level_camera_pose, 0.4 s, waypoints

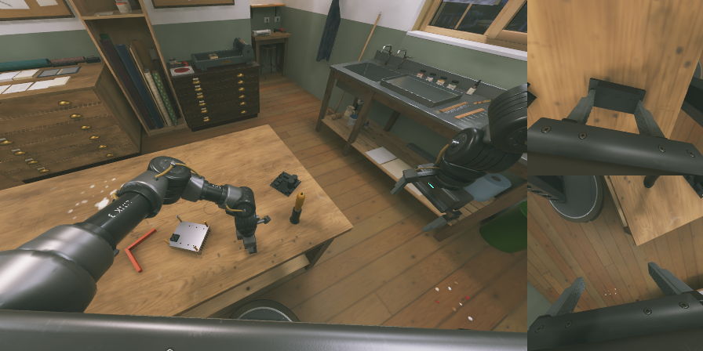R 411 426 258, 0 100 0, -20 0 98, 110. L -63 773 297, 0 100 0, 23 0 -97, 63. Base. Camera 797, 0 75 66, 100 0 0
R603607314500600500480500598110 L484693324500600500523500403063 B500500500

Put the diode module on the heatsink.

L484685324500600500523500403053
